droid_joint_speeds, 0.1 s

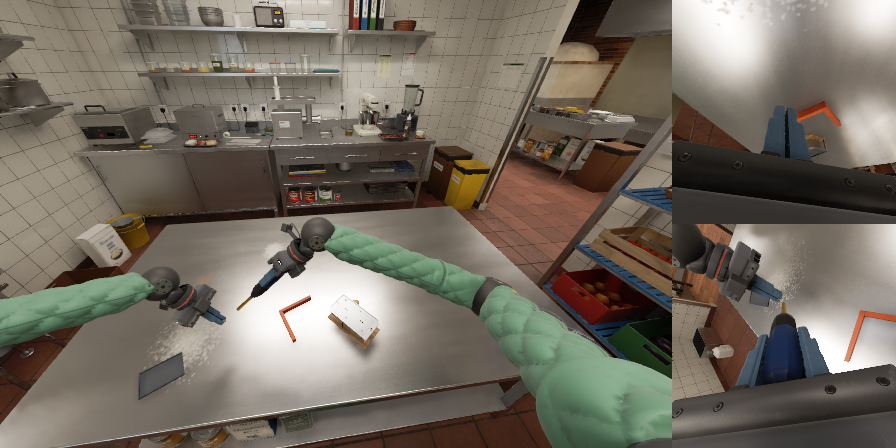R joints 51 29 -61 121 73 -68 33, 597 126 1036, -1 70 -71, 71 -50 -50, 32. L joints 75 71 -101 120 95 -50 106, 588 298 886, -1 -48 -88, 91 -37 19, 2. Torso joints 758. Camera 150 -7 1534, 81 -11 -58, -13 -99 0

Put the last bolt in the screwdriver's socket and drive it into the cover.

[-0.01, -0.01, -0.01, -0.01, -0.02, 0.01, 0.00, 0.80, -0.03, -0.04, 0.06, -0.02, 0.13, 0.08, 1.14, 1.00, 0.000]
